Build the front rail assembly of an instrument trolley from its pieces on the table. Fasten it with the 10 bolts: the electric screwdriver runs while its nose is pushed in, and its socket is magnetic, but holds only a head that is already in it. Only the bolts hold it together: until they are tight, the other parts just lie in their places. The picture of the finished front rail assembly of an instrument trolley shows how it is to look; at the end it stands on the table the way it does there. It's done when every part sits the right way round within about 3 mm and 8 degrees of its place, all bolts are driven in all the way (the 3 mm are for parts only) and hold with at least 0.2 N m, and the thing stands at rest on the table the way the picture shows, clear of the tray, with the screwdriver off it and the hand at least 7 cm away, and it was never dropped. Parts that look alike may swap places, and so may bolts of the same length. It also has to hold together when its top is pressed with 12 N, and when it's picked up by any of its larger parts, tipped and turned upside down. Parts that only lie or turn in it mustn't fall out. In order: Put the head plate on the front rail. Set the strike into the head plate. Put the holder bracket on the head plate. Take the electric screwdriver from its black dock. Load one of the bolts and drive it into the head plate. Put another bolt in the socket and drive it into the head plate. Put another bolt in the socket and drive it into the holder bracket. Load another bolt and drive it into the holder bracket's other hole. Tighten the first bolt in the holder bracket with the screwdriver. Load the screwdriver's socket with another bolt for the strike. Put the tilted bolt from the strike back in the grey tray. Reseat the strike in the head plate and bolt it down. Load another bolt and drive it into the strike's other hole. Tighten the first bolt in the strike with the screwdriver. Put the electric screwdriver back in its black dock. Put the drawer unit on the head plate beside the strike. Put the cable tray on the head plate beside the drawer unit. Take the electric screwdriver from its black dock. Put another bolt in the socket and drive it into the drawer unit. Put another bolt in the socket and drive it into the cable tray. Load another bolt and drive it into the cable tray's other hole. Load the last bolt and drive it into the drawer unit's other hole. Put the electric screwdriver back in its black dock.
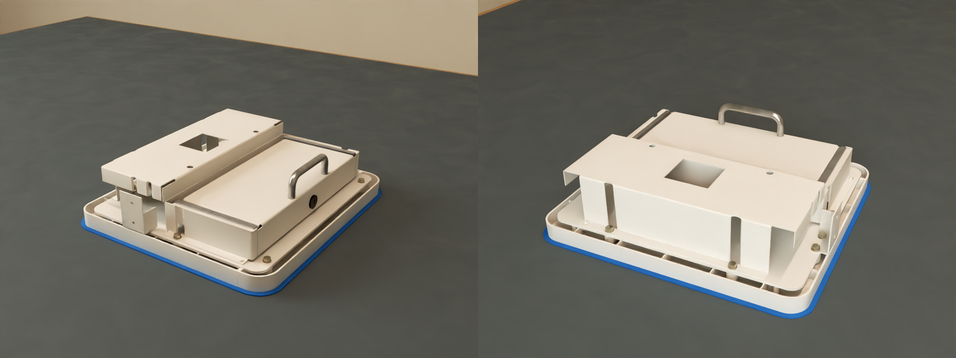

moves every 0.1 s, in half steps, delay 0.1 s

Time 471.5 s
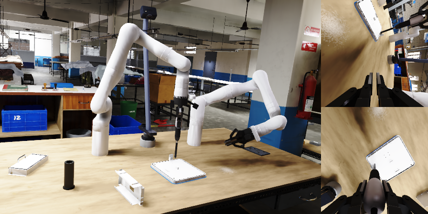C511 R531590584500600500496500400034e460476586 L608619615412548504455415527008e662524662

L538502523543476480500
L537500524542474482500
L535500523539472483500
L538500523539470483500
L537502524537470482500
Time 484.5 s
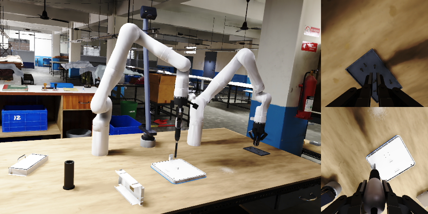C511 R531591584500600500496500400034e460476587 L675634671497600499600503492008e632491656

R489496515 L502530501500502500500
R494498508 L499526502
L499516502
R499500502 L500510500
R500504500
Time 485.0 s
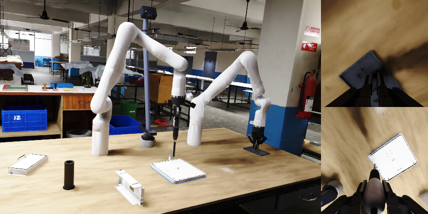C511 R529590588501600499496499400034e457475588 L675641671498600500599502490008e636495656

R500506500
R500506500 L500504500501500498495
hold
hold
L500504500500500500493
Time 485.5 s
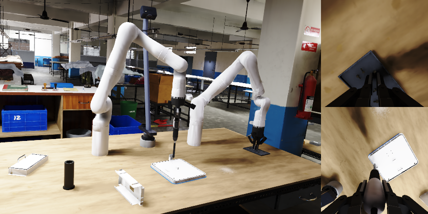C511 R528592588501600499496499400034e458475588 L675642671499600500599501490007e636495656

L500498500
hold
L501504498500500500508
hold
hold
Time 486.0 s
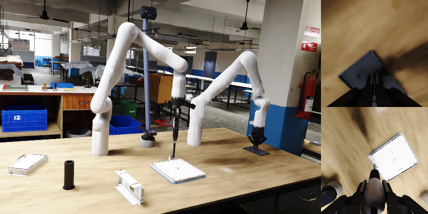C511 R528592588501600499496499400034e457475588 L675642671499600500599501490002e636495656

hold
hold
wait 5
Le501508479
hold
hold
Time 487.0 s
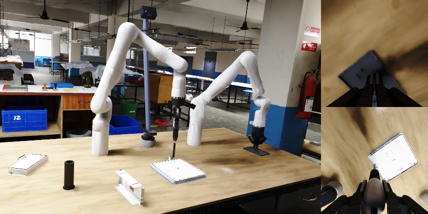C511 R528592588501600499496499400034e457475588 L675642671499600500600501490003e636495655

hold
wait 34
R501500498
R501504498500498500500
R502508496502498501500
R501508498
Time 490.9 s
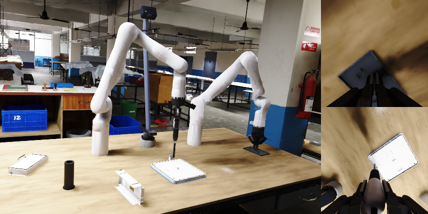C511 R529592588501600499497499400034e458475588 L675642671499600500600501490003e636496653

R500506500
hold
R500504500
R500504500
R498504499
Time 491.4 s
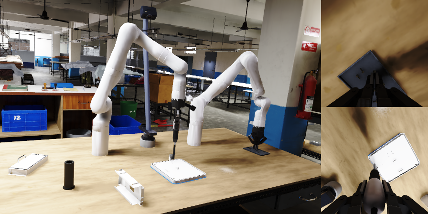C511 R529594588501600500497500400034e459476587 L675642671499600500600501490003e636496653

hold
R500500500
hold
hold
hold
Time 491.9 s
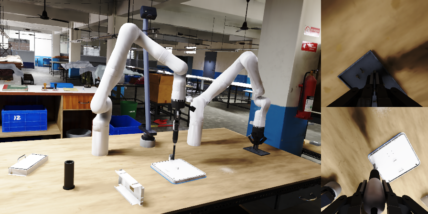C511 R529595588501600500497500400034e459476587 L675642671499600500600501490003e636496653

R500498500
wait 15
R500500500
R500504500
R500508500
R500512500
R500512500
hold
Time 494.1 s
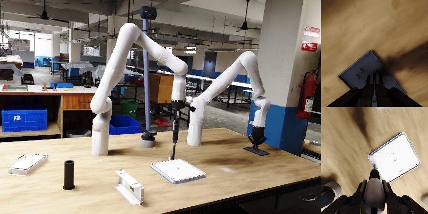C511 R529596588501600500497500400034e460476587 L675642671499600500600501490003e636496653

hold
hold
hold
hold
hold
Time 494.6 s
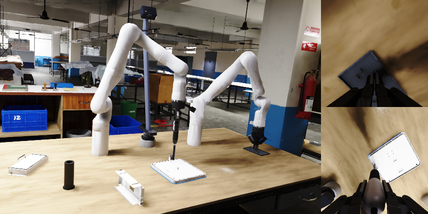C511 R529596588501600500497500400034e460476587 L675642671499600500600501490003e636496653

hold
hold
hold
hold
hold
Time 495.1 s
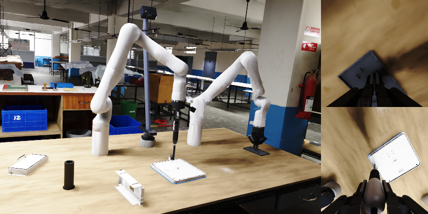C511 R529596588501600500497500400034e460476587 L675642671499600500600501490003e636496653

hold
hold
hold
hold
hold
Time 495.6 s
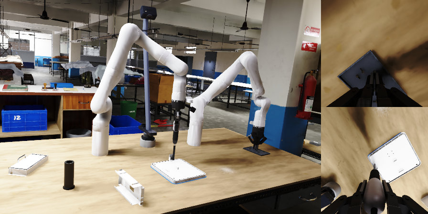C511 R529596588501600500497500400034e460476587 L675642671499600500600501490003e636496653

L498492499
L498466499
L500434500500502500500
L500412500
L494412490500512504500
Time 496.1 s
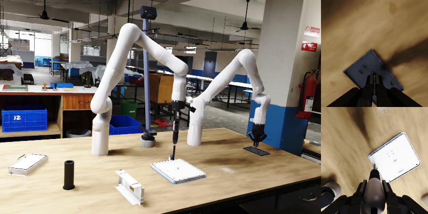C511 R529596588501600500497500400034e460476587 L675634671499600500599501490003e631492653

L481428475499530511500
L469454463500544518500
L465478457499550520500
L466494455498550519500
L466502455494550517500
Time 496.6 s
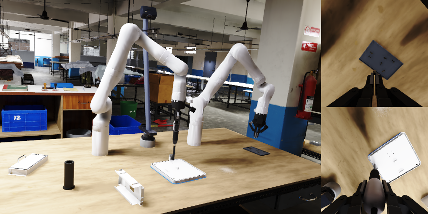C511 R529596588501600500497500400034e460476587 L670619665491600500594509466003e620485653

L465502457492550516500
L465500461491550518500
L465502461489548519500
L467502462487548518500
L464502463487548518500
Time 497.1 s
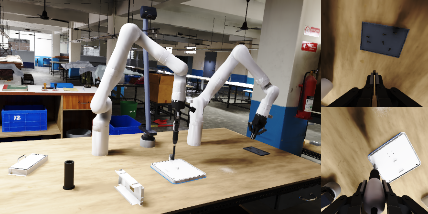C511 R529596588501600500497500400034e460476587 L659618653474597502562519424003e623486652

L464502463485546517500
L466502464483546516500
L464502465482546518500
L464502463481546517500
L464502465479544517500
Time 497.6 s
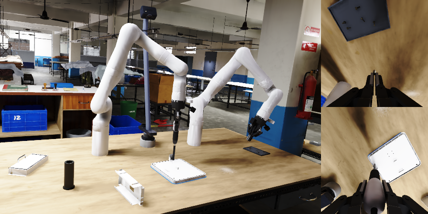C511 R529596588501600500497500400034e460476587 L650619644460592504520513403003e627489652

L463502467478544518500
L463502467478544518500
L464500468476542517500
L462500469474540518500
L462500469472540518500
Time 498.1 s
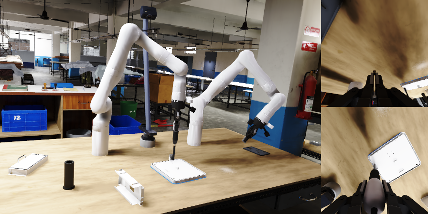C511 R529596588501600500497500400034e460476587 L640619635448585505478493403003e632493651

L464502469472540518500
L461500470471540519500
L460500472469538518500
L459500474467536518500
L462500473467536518500
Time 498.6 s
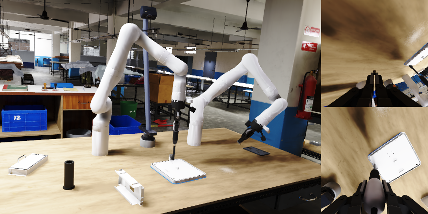C511 R529596588501600500497500400034e460476587 L630619627436577506448462423003e639498652

L462500473466536519500
L461500475465534519500
L460502477463532518500
L458502476463532518500
L458500478462530520500
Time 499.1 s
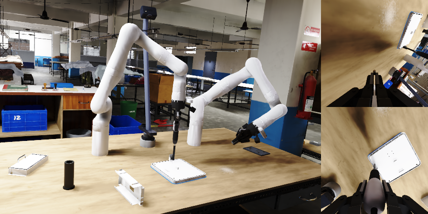C511 R529596588501600500497500400034e460476587 L620619621427568505438436455003e646505653

L459500478462528520500
L459500478460528519500
L458498478458528518500
L459500478458524518500
L458500480458524518500
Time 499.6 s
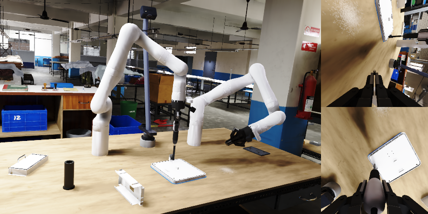C511 R529596588501600500497500400034e460476587 L608619615417555505445416505003e654514655

L458500480457522520500
L457500479456522519500
L458502482456520519500
L456500481456518519500
L457500484454516518500
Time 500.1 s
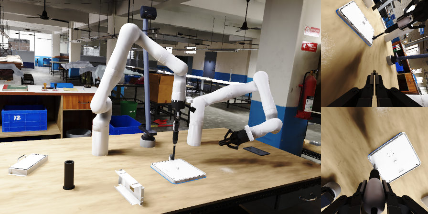C511 R529596588501600500497500400034e460476587 L597620609409541504466420549003e662527656

L457500484454516518500
L457500484454514518500e530572512
L456500486453514520500
L455500487452512517500
L455500487452510517500
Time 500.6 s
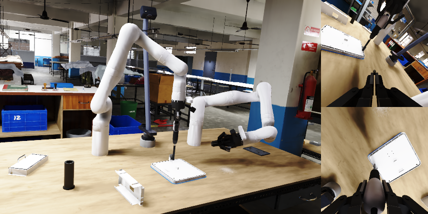C511 R529596588501600500497500400034e460476587 L585620605404526503488445583003e670545658

L455498487451508519500
L456498490451506519500
L458500491454506518500
L460500492457504515500
L469500492468502511500
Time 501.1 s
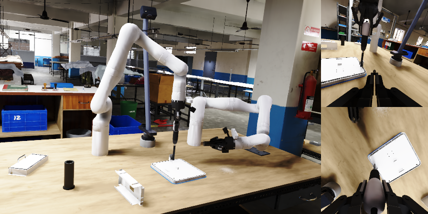C511 R529596588501600500497500400034e460476587 L573619602401511502501486599003e674566660

L484498497484502506500
L498500499
L502500501500500500500
hold
L500500500
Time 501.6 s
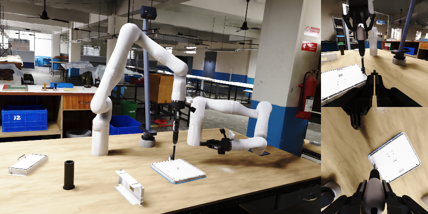C511 R529596588501600500497500400034e460476587 L568619601400506503503501600003e674574660

hold
hold
hold
hold
hold
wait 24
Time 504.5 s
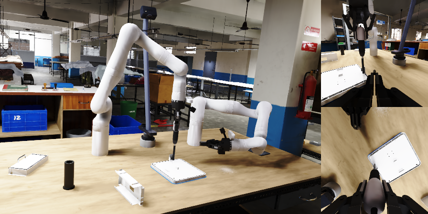C511 R529596588501600500497500400034e460476587 L568619601400506503503501600003e674574660

hold
hold
hold
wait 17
R498498499
R498482499
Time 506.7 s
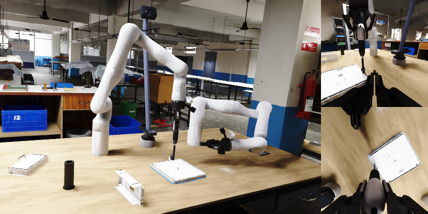C511 R529596588501600500497500400034e460476587 L568619601400506503503501600003e674574660

R498460499
R500430500
R504416502
R505406503
R519410507
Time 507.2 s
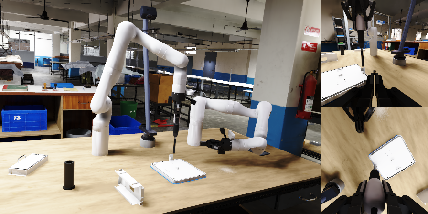C511 R529584588501600500497500400034e454474589 L568619601400506503503501600003e674574660

R545426517
R568450530
R583472535499500502500
R589484536
R591488537
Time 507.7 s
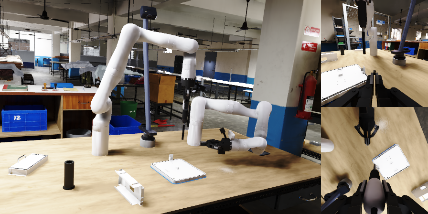C511 R542566593501600500497500400034e463477589 L568619601400506503503501600003e674574660

R589486536
R585490536
R569498528
R541514517
R516520508
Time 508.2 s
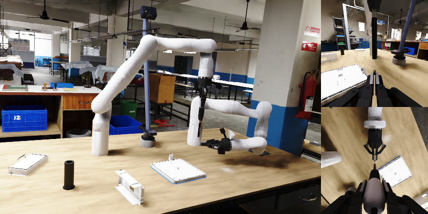C511 R563564601500600500497500400034e486489592 L568619601400506503503501600003e674574660

R506512501
R503500499500500500500
hold
hold
Le500516509
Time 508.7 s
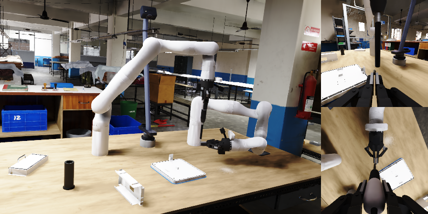C511 R566567603500600500497500400034e488491593 L568619601400506502503501600003e674574660

hold
hold
hold
hold
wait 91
R498502495498500499500
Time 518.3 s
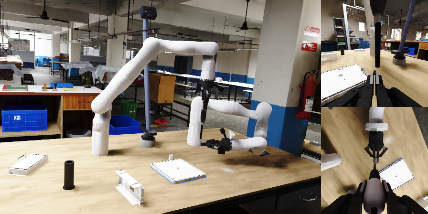C511 R566567603500600500497500400034e488491593 L568619601400506503503501600003e674576661

R500506487497500501500
R502508487
R501506494
R500506500
R500506500
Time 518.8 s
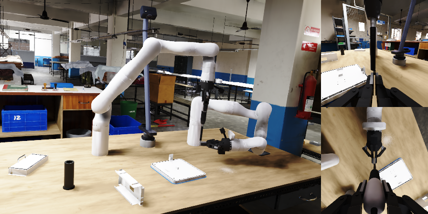C511 R566569601500600499497499400034e488491592 L568619601400506503503501600003e674576661

R500508500
R500510500
hold
hold
R500498500
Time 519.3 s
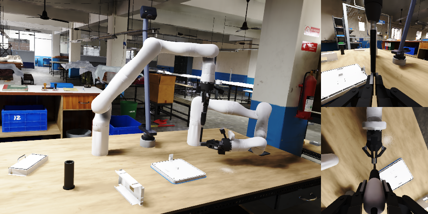C511 R567570601500600499497499400034e488491592 L568620601400506502502501600003e674576661

R500492500
R498486499
R498484499503500499500
R500486500
R500492500
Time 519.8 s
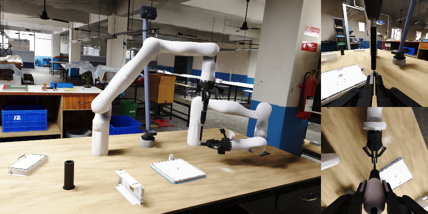C511 R566568601500600500497500400034e488491592 L568619601400506503503501600003e674576661

hold
hold
Le501512507
hold
hold
